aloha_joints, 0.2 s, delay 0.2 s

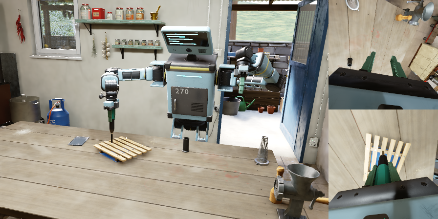R joints 104 69 -91 98 -92 86 124, 467 -427 205, -1 -1 -100, -100 7 1, 29. L joints 107 63 -54 117 -94 107 140, 456 331 441, 42 0 -91, 91 0 42, 44. Torso joints 468. Base. Camera 1877 246 691, -94 -22 -26, -24 97 3
[1.875, 1.100, -0.934, 2.050, -1.646, 1.861, 2.443, 0.40, 1.821, 1.199, -1.582, 1.717, -1.610, 1.509, 2.156, 0.27, 0.468, 0.000, 0.000, 0.000]

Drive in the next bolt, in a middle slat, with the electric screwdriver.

[1.878, 1.096, -0.934, 2.047, -1.646, 1.864, 2.444, 0.40, 1.805, 1.204, -1.587, 1.719, -1.615, 1.474, 2.153, 0.00, 0.467, 0.000, 0.000, 0.000]
